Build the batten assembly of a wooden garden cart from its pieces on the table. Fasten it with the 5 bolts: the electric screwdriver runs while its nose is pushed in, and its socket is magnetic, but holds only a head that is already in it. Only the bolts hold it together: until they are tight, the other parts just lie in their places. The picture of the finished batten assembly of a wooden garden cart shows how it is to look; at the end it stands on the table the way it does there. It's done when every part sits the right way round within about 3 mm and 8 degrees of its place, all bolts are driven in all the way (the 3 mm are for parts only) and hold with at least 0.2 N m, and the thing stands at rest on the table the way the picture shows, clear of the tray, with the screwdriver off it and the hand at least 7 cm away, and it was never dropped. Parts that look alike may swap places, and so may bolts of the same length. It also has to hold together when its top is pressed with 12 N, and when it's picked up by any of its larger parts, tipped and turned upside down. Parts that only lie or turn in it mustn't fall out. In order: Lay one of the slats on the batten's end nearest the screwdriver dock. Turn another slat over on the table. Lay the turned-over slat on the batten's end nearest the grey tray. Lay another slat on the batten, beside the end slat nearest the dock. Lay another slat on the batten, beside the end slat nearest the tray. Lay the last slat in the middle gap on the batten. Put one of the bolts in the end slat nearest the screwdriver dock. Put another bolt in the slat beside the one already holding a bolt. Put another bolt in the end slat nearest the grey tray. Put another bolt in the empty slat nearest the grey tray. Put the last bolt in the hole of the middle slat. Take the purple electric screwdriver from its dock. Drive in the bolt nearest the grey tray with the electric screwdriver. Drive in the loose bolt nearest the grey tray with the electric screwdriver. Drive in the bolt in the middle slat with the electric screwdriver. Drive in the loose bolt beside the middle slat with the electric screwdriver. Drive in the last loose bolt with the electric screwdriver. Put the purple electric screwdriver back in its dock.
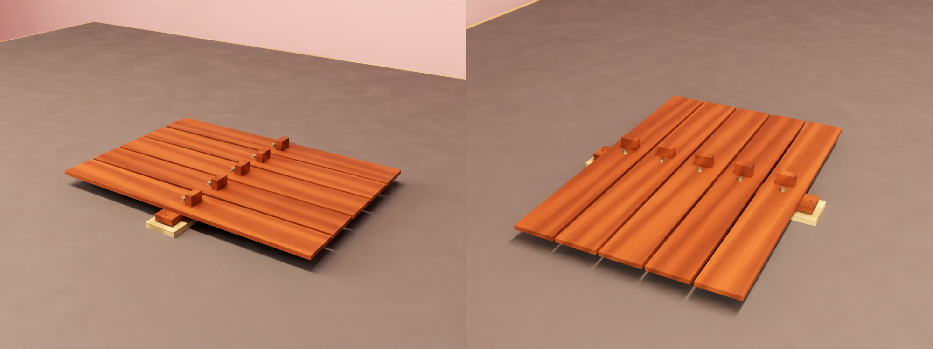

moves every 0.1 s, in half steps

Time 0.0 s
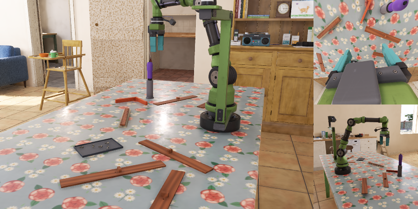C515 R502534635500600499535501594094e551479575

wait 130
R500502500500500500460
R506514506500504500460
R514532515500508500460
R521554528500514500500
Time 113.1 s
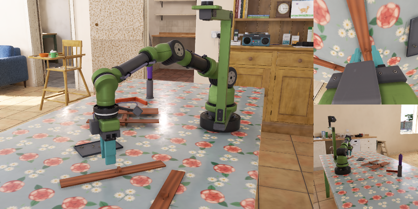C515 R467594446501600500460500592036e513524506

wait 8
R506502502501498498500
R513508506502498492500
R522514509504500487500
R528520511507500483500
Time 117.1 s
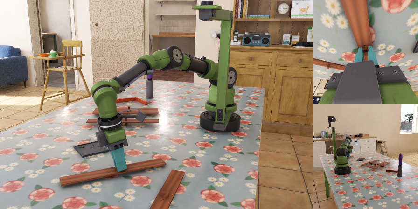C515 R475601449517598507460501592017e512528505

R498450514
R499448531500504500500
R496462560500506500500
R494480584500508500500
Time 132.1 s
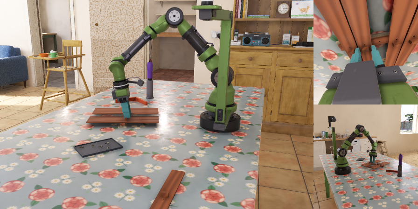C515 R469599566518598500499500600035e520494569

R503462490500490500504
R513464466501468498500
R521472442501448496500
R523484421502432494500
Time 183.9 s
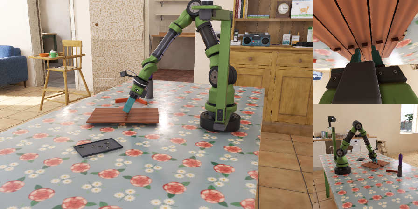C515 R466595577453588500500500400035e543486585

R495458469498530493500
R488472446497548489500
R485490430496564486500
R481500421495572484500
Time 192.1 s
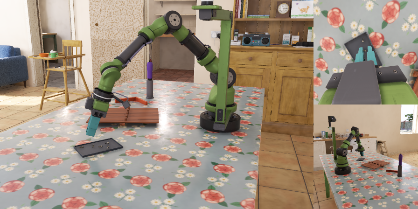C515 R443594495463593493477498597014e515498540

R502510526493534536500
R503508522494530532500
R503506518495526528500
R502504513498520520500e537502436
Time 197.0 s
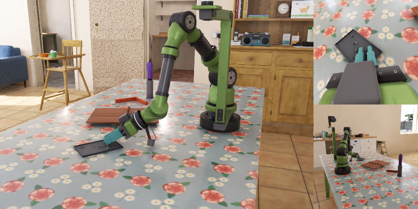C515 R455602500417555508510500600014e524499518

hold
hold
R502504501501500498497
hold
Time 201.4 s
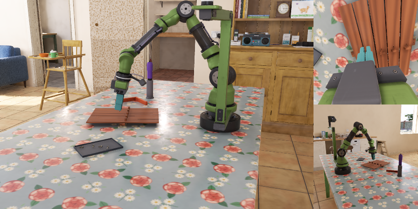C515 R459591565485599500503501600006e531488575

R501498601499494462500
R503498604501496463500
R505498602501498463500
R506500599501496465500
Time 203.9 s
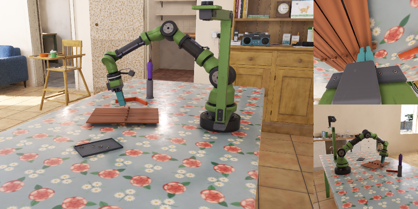C515 R460596598525597500499500600006e516508589

R506504502
R510508503
R510510503
R506508502
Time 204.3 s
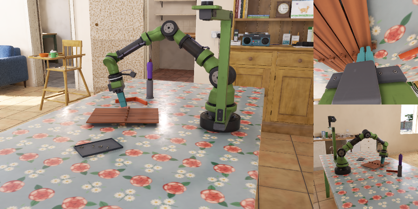C515 R462597599525597500499500600006e517507589

R502508501
R500508500
R501506498
R501506498
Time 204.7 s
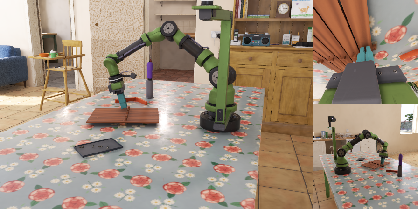C515 R462599598525597500499500600006e517508589

R501506498
R502506501
R502506501
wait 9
R500504500
hold
R502504501
hold
R504504499
R504506499
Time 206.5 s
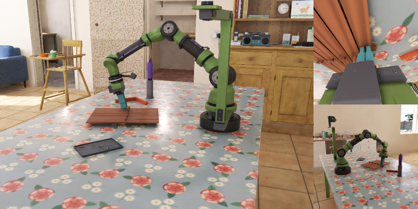C515 R462599598525597500499500600006e517508589

hold
R502504501
hold
hold
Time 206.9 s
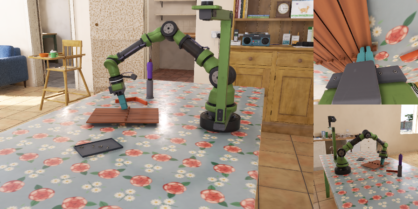C515 R463600598525597500499500600006e517508590

hold
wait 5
R500502500501500498514
R500502500500500500508
hold
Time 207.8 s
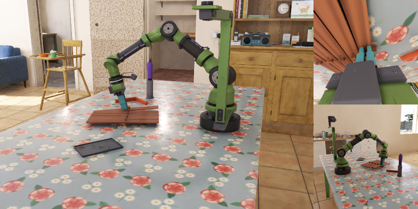C515 R463600599525597500499500600018e516508590

hold
hold
hold
hold
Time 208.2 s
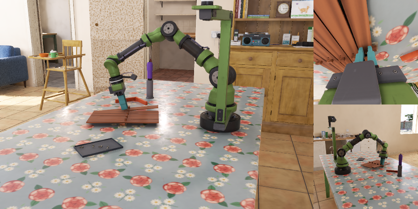C515 R463600598525597500499500600014e517508590

hold
hold
hold
hold
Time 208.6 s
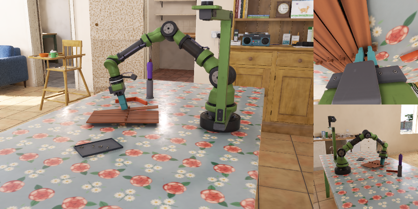C515 R463600598525597500499500600014e517508590

hold
hold
hold
hold
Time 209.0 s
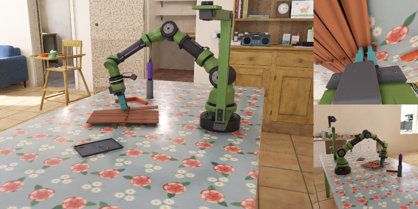C515 R463600598525597500499500600014e517508590

hold
hold
hold
hold
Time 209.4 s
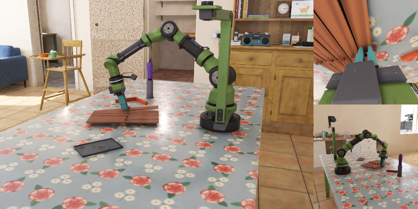C515 R463600598525597500499500600014e517508590

hold
hold
hold
hold
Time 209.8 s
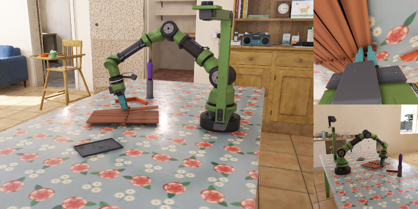C515 R463600598525597500499500600014e517508590

hold
hold
hold
hold
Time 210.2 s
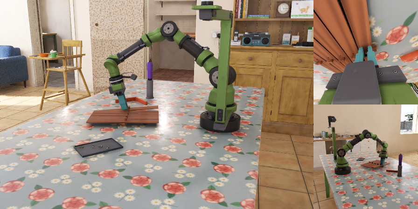C515 R463600598525597500499500600014e517508590

hold
hold
hold
hold
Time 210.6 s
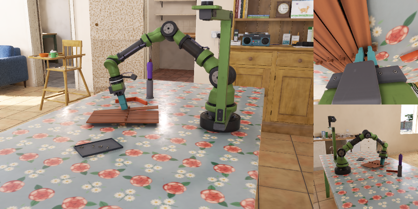C515 R463600598525597500499500600014e517508590

hold
hold
hold
hold
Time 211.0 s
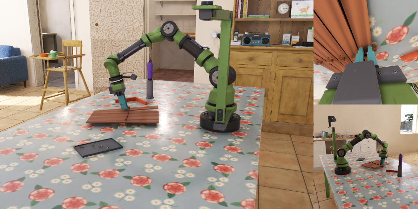C515 R463600598525597500499500600014e517508590

hold
hold
hold
hold
hold
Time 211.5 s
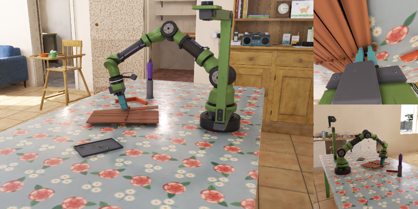C515 R463600598525597500499500600014e517508590

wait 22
R501492498
R500472494500498500500
R497462476499492504500
R496470448496482511500
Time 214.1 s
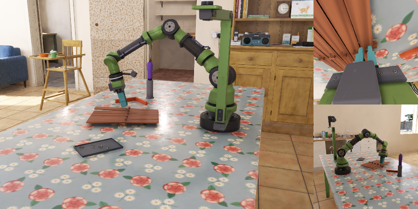C515 R463596596524597500497501600014e518505588

R497484424496474518500
R498492409495468522500
R497494398495464523500
R497494392492462525500e524470483
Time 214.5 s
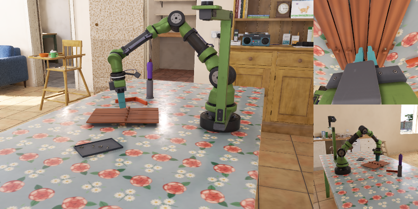C515 R462593578509600501474501597014e524496583

R495492389490462524500
R499492392488462524500
R499494391486462523500
R499498391484460524500
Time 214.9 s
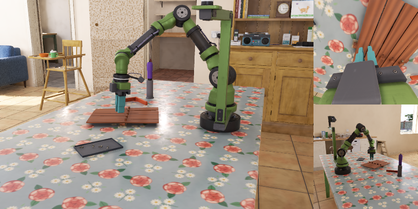C515 R462592555492599493448502585014e528492580

R497500392483460522500
R494498393483462520500
R491496390481462519500e481520508
R489498389479462519500
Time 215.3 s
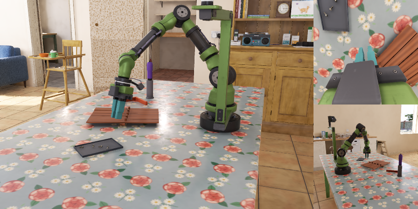C515 R460592531481595477425501566014e525493579

R488500393478464516500
R488500391479464514500
R489498389477466512500
R490496386478466510500
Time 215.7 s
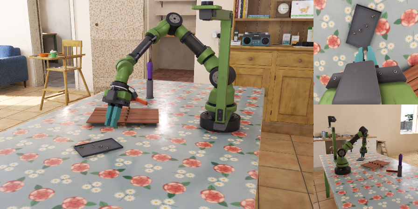C515 R458592508480588457410501544014e517501580

R492496388479468508500
R492500394481470507500
R494504408484474505500
R499510424486480506500
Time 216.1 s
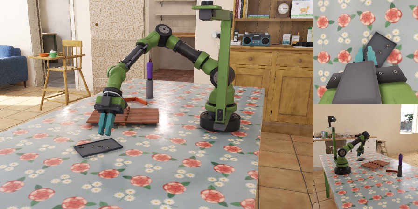C515 R456591485488580442403501523014e506514576

R502514446488486505500
R500522473
R499520491497498501500
R501512498
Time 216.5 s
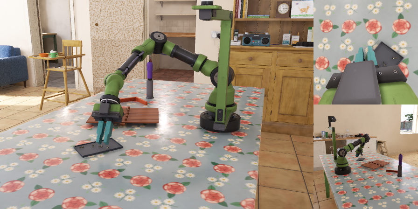C515 R457595478490577437401500516014e501520574

hold
hold
hold
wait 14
R499500504498500499500
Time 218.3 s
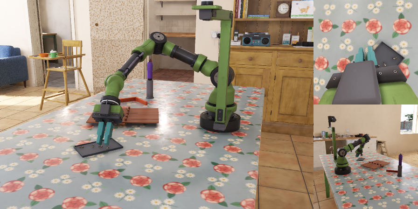C515 R457596478490577436401500516014e501520574

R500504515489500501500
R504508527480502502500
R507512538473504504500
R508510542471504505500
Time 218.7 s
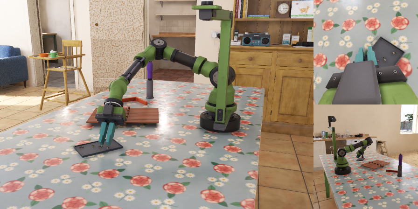C515 R458598484487566426402501518014e503527584

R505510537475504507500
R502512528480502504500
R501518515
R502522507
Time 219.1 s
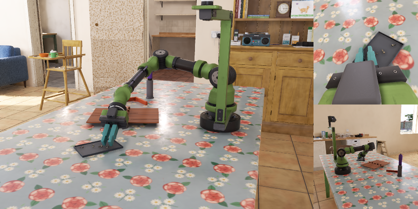C515 R458601489485556419402500519014e506540597

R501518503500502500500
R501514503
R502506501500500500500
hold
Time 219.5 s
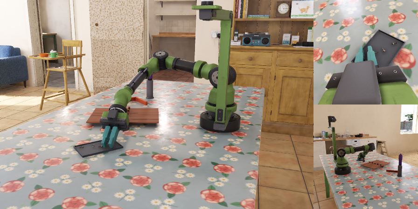C515 R458602489484556419402500520014e506541597

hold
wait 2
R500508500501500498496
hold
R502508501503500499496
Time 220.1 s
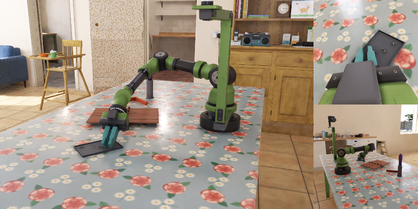C515 R458602489484555418402500520014e506542597

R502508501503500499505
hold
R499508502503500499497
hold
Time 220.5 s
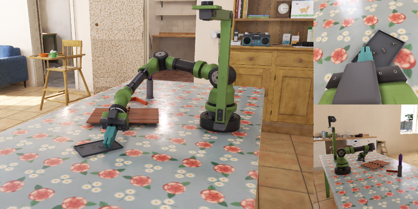C515 R458602489484556418402500520002e506542597

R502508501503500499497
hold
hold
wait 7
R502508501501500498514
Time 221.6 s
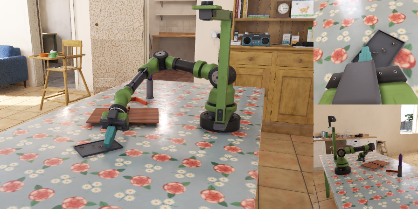C515 R458602489484556419402500520000e506541597

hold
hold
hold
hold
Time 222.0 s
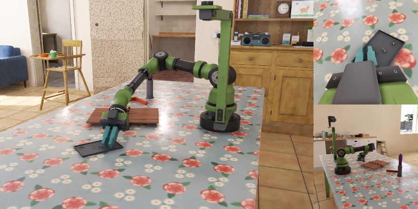C515 R458602489484555418402500520014e506542597

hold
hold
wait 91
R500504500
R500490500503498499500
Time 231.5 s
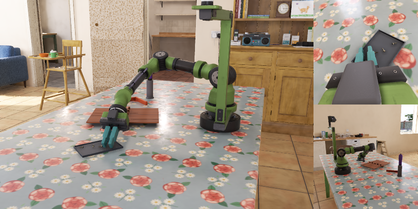C515 R458602489484556418402501520014e506542597

R499474497506494500500
R496468492517482499500
R494474486528470498500
R497482484530464497500
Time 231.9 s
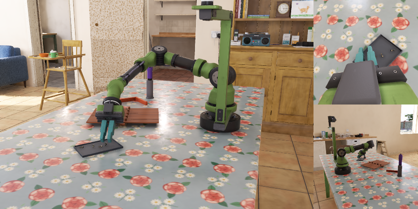C515 R457596487497567426400499504014e504535591

R500490485528466498500e475480442
R501496490521476500500
R500498494515484500500
R501500498508492501500
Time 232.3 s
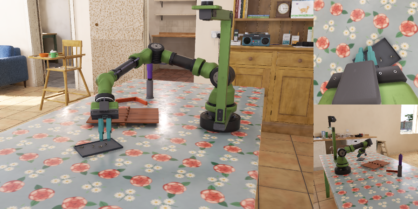C515 R458595486509576436401500487014e500531581

R501500498
R500502500500500500500
R500500500
hold
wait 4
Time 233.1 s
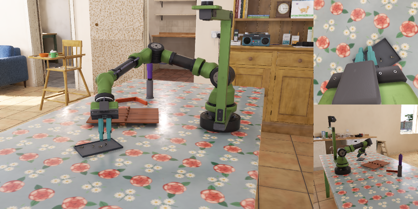C515 R458595486509577436401500487014e500531581

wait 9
R499500502498500499500
R497504510492504499500
R496506520484510499500
R494510532475516498500
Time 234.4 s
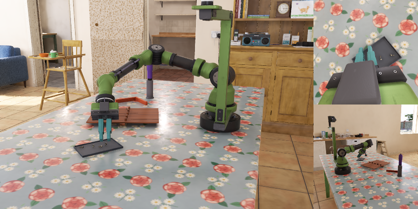C515 R457596488507573432400500490014e501534585

R492512537471518499500
R492512537473516500500
R495510530477512499500
R496518518485508500500
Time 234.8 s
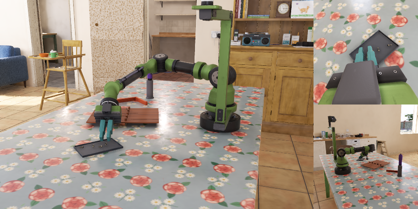C515 R456598495498558419400500502014e506545598

R498524508
R499520504
R501512503
R502506501
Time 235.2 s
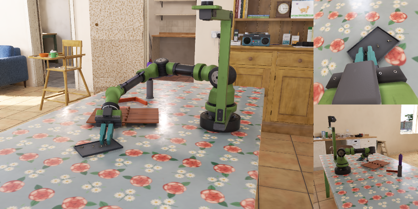C515 R455602496497556417400500503014e507549599

hold
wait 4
R500504500501500498496
hold
R500504500500500500496
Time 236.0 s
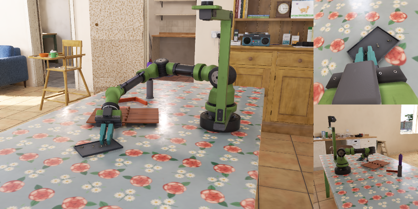C515 R455602496497556417400500503014e507550600

R503504499500500500505
R503504499502500501505
R503504499503500499505
R500504500501500498505
